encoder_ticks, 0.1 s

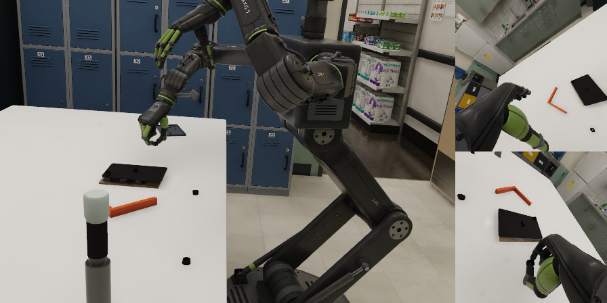R joints 83 47 -99 112 58 -47 37, 471 -103 62, -1 0 -100, 77 64 -1, 4, tips 18 33 106, 18 60 108, 7 45 63, -10 43 56, -21 41 51. L joints 91 50 -43 118 77 -115 55, 423 230 368, 0 1 -100, -100 0 0, 96, tips 15 12 123, 21 -106 124, 4 -106 125, -13 -107 122, -28 -104 102. Torso joints 353. Base. Camera 553 1269 507, -22 -92 -31, -98 21 7
2993,2578,918,3324,2710,1510,2474,4,18,33,106,18,60,108,7,45,63,-10,43,56,-21,41,51,3080,2616,1557,3386,2920,739,2677,96,15,12,123,21,-106,124,4,-106,125,-13,-107,122,-28,-104,102,353,0,0,2048

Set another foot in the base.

3026,2487,908,3206,2774,1528,2438,0,18,38,104,19,55,105,7,45,63,-10,43,56,-21,41,52,3095,2608,1558,3373,2925,729,2673,96,15,12,123,21,-106,124,4,-106,125,-13,-107,122,-28,-104,102,345,0,0,2048
